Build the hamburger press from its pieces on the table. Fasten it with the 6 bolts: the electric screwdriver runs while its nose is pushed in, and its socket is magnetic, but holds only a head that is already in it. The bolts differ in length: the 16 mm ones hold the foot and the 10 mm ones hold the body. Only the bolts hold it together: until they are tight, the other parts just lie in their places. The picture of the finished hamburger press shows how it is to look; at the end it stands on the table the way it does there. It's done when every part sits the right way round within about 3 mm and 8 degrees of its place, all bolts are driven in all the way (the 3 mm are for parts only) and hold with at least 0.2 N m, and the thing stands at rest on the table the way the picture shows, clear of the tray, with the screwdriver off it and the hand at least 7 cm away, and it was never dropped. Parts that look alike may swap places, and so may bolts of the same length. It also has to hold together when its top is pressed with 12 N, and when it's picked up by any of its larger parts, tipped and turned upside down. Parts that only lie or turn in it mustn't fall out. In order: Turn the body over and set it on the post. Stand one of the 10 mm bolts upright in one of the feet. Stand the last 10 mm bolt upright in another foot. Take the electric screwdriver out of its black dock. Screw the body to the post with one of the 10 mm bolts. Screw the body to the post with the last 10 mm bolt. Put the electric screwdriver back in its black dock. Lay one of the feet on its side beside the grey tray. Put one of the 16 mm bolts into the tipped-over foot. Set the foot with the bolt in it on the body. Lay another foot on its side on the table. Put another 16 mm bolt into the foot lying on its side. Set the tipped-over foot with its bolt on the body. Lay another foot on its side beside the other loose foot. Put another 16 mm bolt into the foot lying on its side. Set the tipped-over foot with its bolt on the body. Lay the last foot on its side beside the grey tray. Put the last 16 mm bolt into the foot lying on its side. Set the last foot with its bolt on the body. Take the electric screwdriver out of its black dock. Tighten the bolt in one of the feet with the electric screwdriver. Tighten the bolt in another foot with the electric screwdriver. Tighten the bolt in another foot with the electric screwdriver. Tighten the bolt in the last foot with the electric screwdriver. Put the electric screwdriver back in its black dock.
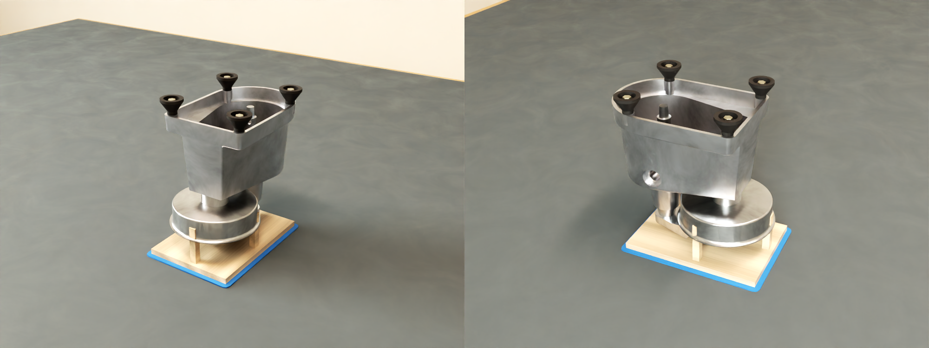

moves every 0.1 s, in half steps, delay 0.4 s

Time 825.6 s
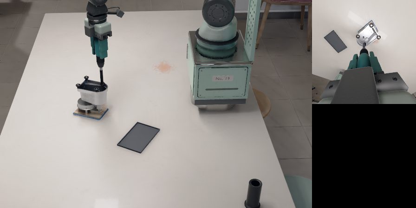C535 R452712630499600497433502574035e508603663

hold
hold
R501498501
R501496501
hold
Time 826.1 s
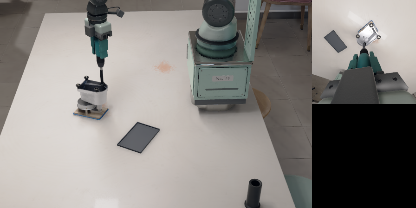C535 R452712630499600497433502574035e508603663

hold
hold
hold
hold
hold
